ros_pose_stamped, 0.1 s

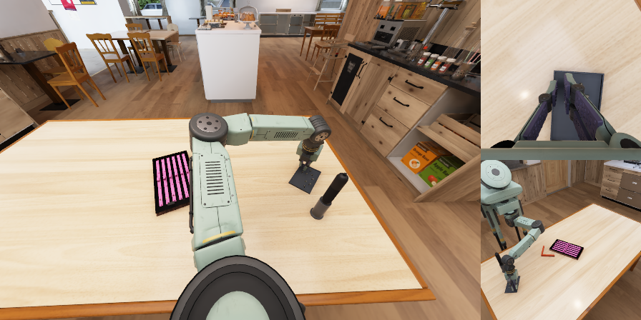R 738 -315 33, 24 -17 -96, -59 -81 0, 11. Base. Head -2 45. Camera 237 -3 574, 71 -2 -71, -4 -100 0
pose: {position: {x: 0.7380, y: -0.3153, z: 0.0328}, orientation: {x: 0.941, y: -0.305, z: 0.141, w: 0.044}}
gripper: {position: 0.0111}
base: {forward: 0.0000, left: 0.0000, turn_left: 0.000}
head: {pan: -0.035, tilt: 0.787}

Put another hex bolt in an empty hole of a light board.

pose: {position: {x: 0.7370, y: -0.3153, z: 0.0294}, orientation: {x: 0.941, y: -0.305, z: 0.141, w: 0.044}}
